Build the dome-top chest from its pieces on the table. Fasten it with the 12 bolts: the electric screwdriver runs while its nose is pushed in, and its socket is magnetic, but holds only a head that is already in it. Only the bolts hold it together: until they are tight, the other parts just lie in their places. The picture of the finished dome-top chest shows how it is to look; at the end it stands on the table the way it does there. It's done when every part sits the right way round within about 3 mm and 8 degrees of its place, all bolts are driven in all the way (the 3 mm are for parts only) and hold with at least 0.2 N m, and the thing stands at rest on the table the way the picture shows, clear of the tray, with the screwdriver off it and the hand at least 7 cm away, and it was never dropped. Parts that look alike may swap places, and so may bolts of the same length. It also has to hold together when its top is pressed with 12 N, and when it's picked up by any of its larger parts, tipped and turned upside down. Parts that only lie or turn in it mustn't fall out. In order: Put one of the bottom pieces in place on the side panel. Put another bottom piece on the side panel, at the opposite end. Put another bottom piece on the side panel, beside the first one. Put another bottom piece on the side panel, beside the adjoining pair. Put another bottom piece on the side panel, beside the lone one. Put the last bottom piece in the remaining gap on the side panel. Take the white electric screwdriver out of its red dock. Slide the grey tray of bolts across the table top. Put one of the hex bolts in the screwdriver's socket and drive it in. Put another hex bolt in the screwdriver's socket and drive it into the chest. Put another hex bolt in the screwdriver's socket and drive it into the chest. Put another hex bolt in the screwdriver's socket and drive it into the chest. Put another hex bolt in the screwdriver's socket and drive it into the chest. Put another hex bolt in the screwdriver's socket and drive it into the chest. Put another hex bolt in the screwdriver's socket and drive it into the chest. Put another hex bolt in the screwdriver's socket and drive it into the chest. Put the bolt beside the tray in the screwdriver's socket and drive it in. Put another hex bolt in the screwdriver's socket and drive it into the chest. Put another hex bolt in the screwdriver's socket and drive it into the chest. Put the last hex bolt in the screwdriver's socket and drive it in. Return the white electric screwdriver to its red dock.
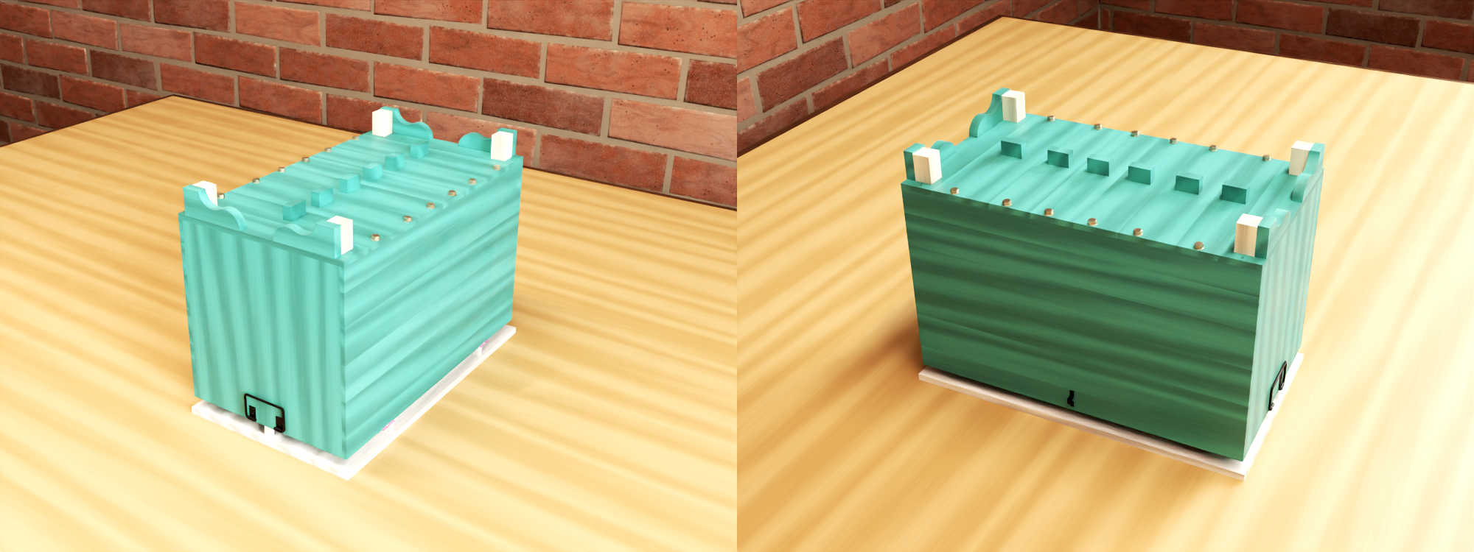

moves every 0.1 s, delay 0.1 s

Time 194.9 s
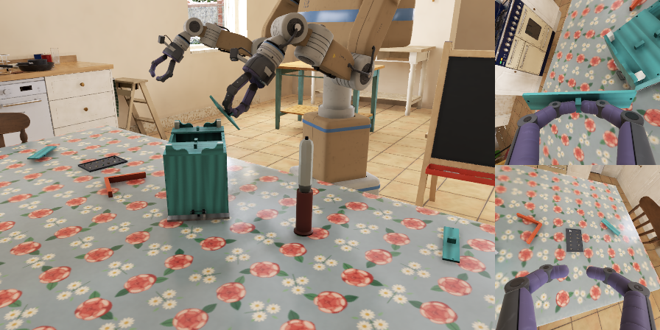C519 R409549630438574473438476575024t500480630i500520630e508526660 L485548474441574468520553583003t500512629i500492630e567532532

B507490504
B507488504
B513477507
B520464512
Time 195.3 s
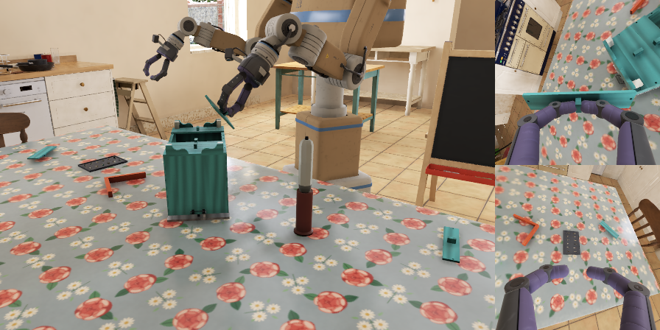C519 R405547631438574473437475574024t500480630i500520630e502526664 L484548476441574467519552583003t500512629i500492630e562532537

B525455516
B528450517
B528449517
B525454516
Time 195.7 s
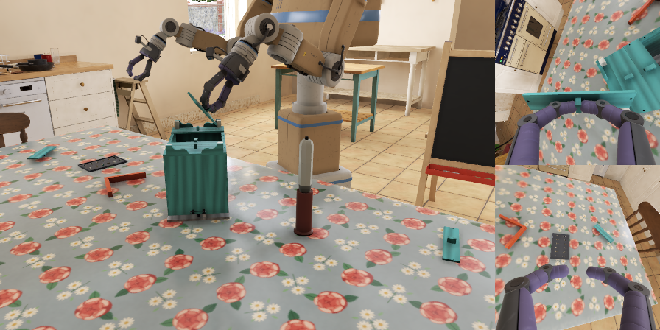C519 R387549638440574470434476571024t500480630i500520630e487526672 L472548487443574465516552584003t500512629i500492630e553532547

B520463513
B514475508
B507488504
B506488504
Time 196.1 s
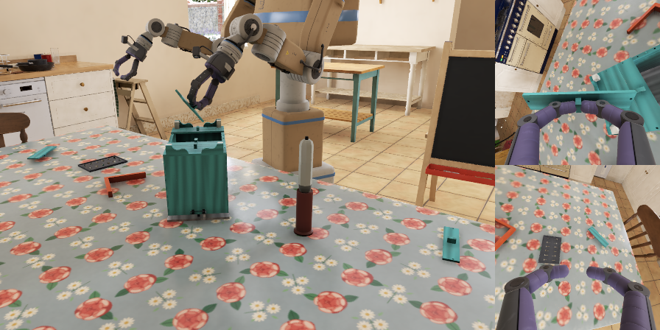C519 R375549642441574468432476569024t500480630i500520630e471526681 L465548494444574463513553584003t500512629i500492630e541532559

B510479507
B516464513
B521454516
B525448518
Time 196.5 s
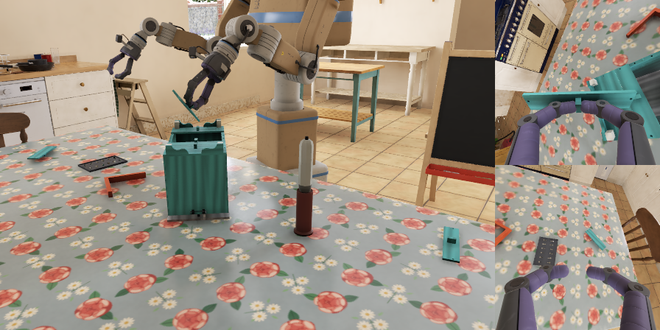C519 R365548645442574466430475567024t500480630i500520630e458526687 L459548500445574461510552585003t500512629i500492630e533532567

B526448519
B524451518
B518461514
B512473509
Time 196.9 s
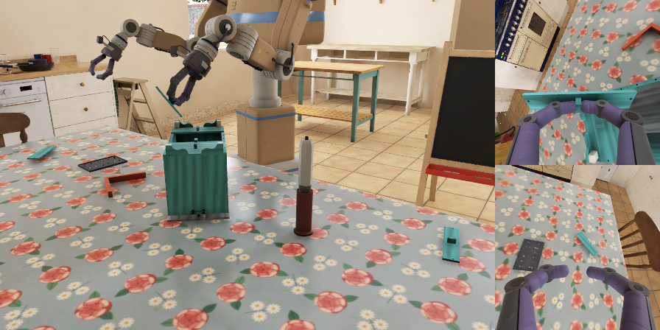C519 R348549650444574464427476564024t500480630i500520630e443526695 L449548509447574459507552585003t500512629i500492630e522532578

B506487504
hold
hold
hold
